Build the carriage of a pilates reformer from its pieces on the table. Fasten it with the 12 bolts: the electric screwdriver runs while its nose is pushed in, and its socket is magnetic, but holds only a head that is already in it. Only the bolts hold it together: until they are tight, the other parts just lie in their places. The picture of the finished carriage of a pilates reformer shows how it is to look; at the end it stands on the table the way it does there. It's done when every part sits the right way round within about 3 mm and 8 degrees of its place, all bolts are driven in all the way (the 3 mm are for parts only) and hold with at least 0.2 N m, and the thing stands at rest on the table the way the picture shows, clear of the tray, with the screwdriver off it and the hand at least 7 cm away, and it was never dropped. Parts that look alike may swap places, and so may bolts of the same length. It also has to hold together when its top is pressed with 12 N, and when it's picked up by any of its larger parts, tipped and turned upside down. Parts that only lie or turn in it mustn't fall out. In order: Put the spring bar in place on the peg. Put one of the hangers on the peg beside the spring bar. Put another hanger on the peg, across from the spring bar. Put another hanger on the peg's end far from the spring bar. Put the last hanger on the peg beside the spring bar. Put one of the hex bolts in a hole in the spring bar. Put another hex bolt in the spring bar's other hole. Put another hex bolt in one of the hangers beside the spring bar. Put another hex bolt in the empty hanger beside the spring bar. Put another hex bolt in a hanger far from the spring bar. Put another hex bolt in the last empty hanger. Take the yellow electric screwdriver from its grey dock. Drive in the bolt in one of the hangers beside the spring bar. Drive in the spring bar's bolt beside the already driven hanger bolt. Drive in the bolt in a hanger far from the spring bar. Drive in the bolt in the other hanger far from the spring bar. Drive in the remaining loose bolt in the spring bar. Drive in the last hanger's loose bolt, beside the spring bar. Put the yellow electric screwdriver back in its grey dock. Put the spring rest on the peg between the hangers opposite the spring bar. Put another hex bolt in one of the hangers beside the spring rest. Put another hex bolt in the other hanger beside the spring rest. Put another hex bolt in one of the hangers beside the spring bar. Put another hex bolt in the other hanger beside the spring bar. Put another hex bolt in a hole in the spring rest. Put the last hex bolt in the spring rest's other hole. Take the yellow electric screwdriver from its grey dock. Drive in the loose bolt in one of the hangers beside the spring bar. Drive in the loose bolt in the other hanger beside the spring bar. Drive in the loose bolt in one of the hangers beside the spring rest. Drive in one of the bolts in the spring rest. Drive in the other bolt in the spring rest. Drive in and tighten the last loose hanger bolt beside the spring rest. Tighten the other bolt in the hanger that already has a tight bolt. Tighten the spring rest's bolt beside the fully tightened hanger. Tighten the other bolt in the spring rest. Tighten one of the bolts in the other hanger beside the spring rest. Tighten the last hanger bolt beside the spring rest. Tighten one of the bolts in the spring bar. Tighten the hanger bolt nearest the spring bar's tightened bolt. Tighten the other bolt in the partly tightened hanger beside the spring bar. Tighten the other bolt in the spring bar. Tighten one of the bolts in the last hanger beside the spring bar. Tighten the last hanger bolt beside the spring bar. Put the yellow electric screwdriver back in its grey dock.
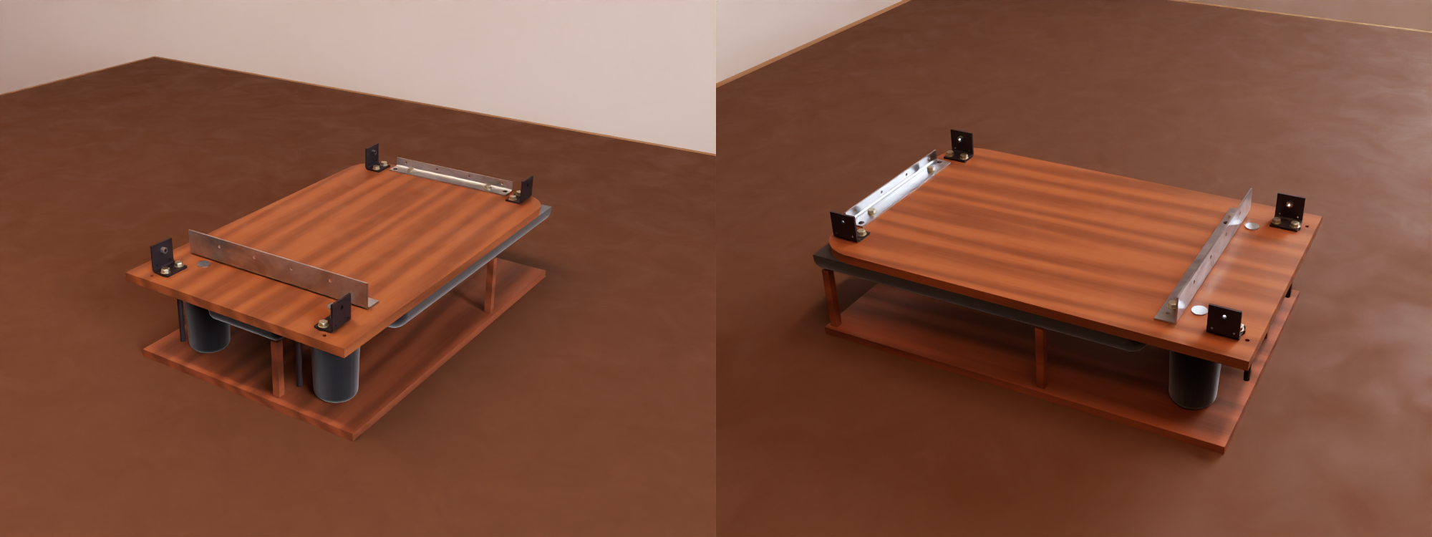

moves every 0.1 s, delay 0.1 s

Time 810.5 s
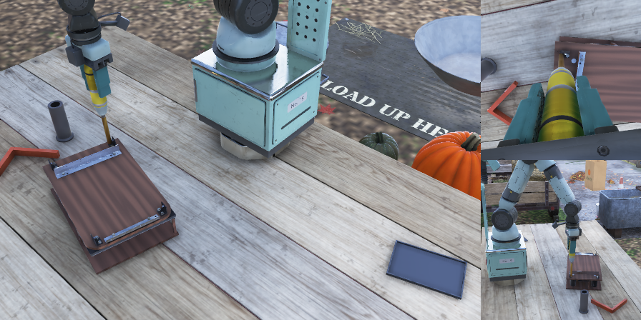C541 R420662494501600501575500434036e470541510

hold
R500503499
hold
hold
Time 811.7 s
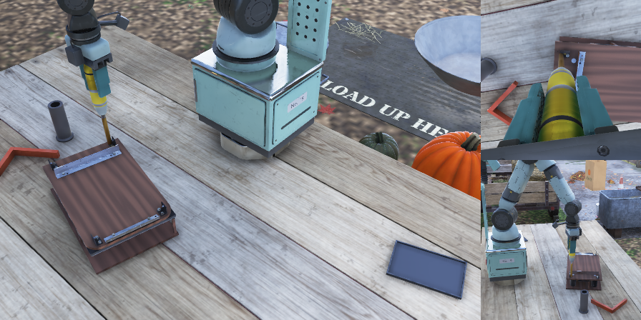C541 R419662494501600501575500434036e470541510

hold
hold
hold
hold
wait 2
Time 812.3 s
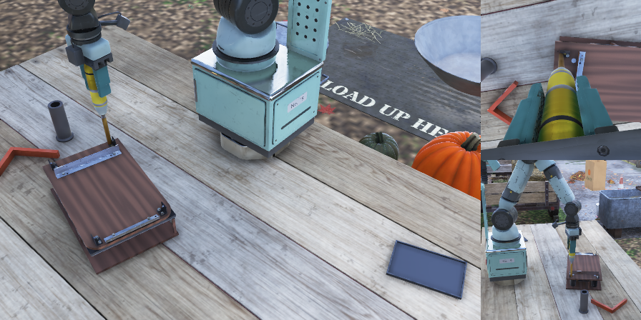C541 R420662494501600501575500434036e470541510

hold
R500499500
R500497500
R500495500
R499492500
R496490498
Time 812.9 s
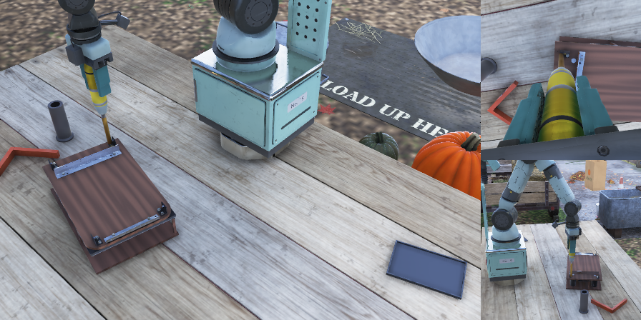C541 R420661494501600501575500434036e470541510

R486489493499500501500
R475490486
R464493481
R460497478
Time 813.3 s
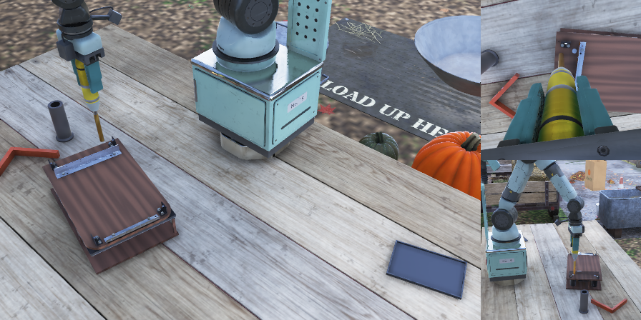C541 R414658491500600500575500434036e469541510

R458499478
R459501478
R463503480
R470505483
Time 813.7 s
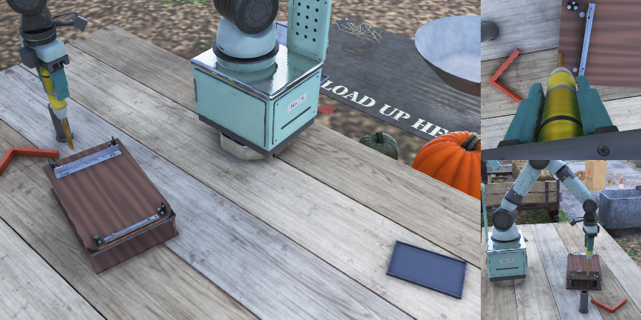C541 R398657483501600501575500434036e459548504

R482506491
R492505496
R498502499
hold
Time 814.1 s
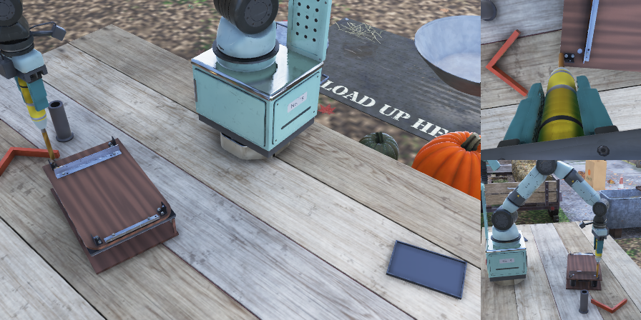C541 R389660478500600500575500434036e452554500

R500499500
hold
Re498499506
hold
hold
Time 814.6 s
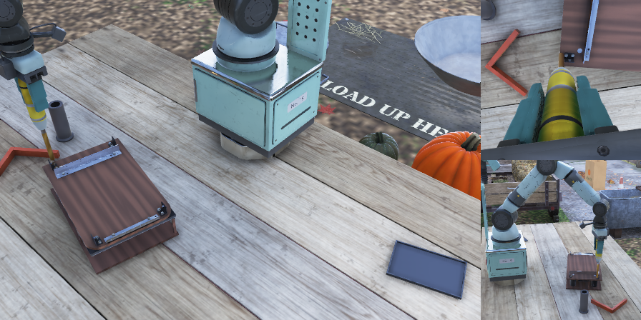C541 R389660478500600500575500434036e452554501

hold
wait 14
R499499501
hold
hold
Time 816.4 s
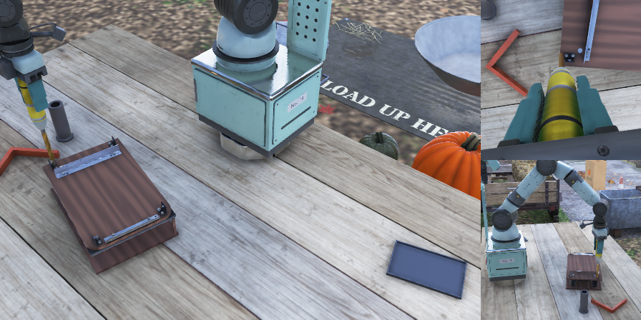C541 R389660478500600500575500434036e451554502

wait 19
R501499498
R502499495
R503499493
R503500493
